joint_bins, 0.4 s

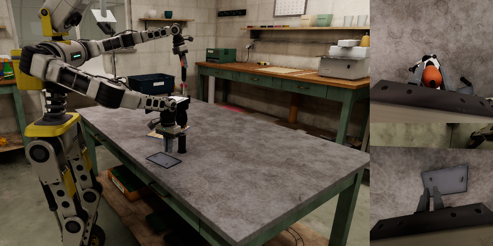R joints 69 17 -95 67 76 -73 2, 503 -86 833, 0 0 -100, -77 64 1, 10. L joints 105 51 -93 60 87 -89 28, 579 431 1145, 24 8 -97, 33 -94 0, 34. Torso joints 482. Base. Camera 567 -1196 1336, 1 95 -32, 100 -1 0

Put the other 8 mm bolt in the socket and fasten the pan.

111 116 126 99 122 144 115 23 124 131 128 133 127 132 130 56 128 128 128 128
